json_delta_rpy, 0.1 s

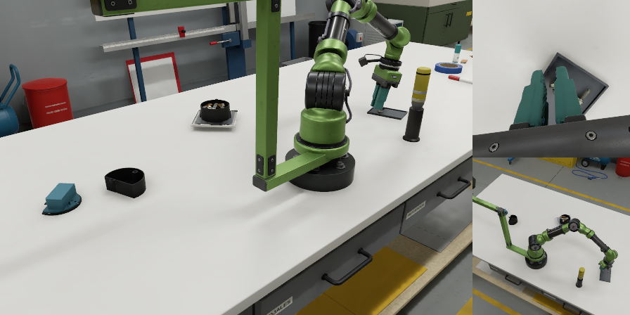R 145 -477 796, 9 15 -98, 84 -54 0, 14. Camera -573 751 1269, 69 -58 -44, -65 -76 -2

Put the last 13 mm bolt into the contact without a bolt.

{"arm": {"position": {"x": 0.2, "y": 0.3, "z": -2.8}}}
